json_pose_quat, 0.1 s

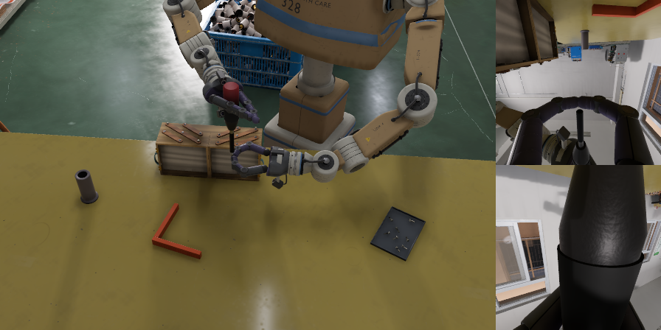R 608 106 1115, 58 82 2, -82 58 1, 0, tips 0 24 143, 0 31 158. L 562 47 934, 44 -90 0, 90 44 0, 0, tips 0 7 129, 0 -6 130. Base. Camera 1282 576 1781, -60 -39 -70, -56 83 1
{"right": {"position": [0.608, 0.106, 1.115], "rotation": [0.631, -0.318, 0.624, 0.333], "gripper": 0.000, "thumb": [0.000, 0.024, 0.143], "index": [0.000, 0.031, 0.158]}, "left": {"position": [0.562, 0.047, 0.934], "rotation": [0.600, 0.374, 0.601, -0.374], "gripper": 0.000, "thumb": [0.000, 0.007, 0.129], "index": [0.000, -0.006, 0.130]}, "base": [0.000, 0.000, 0.000]}

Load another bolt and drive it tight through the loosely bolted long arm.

{"right": {"position": [0.601, 0.111, 1.113], "rotation": [0.609, -0.356, 0.604, 0.371], "thumb": [0.006, 0.060, 0.105], "index": [-0.005, -0.031, 0.136]}, "left": {"thumb": [0.000, 0.006, 0.129], "index": [0.000, -0.004, 0.129]}}
